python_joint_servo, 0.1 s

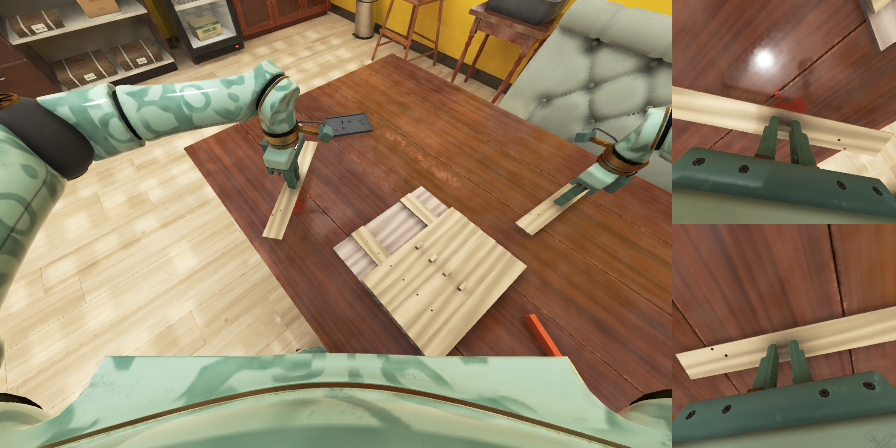R joints 81 61 -81 47 -118 91 -74, 528 -600 23, 0 0 -100, 54 -84 0, 17. L joints 95 25 -93 88 -127 100 -70, 542 104 80, 0 0 -100, -98 21 -1, 17. Torso joints 243. Base. Head 0 60. Camera 175 0 500, 50 0 -87, 0 -100 0
right.servo_j([1.418, 1.058, -1.418, 0.813, -2.061, 1.580, -1.295])
right.gripper.move(0.017)
left.servo_j([1.661, 0.440, -1.627, 1.541, -2.216, 1.753, -1.216])
left.gripper.move(0.017)
torso.move(0.243)
base.move(0.000, 0.000, 0.000)
head.move(0.001, 1.046)

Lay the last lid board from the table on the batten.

right.servo_j([1.454, 1.107, -1.428, 0.921, -2.089, 1.625, -1.250])
right.gripper.move(0.010)
left.servo_j([1.661, 0.441, -1.627, 1.542, -2.216, 1.752, -1.215])
left.gripper.move(0.010)
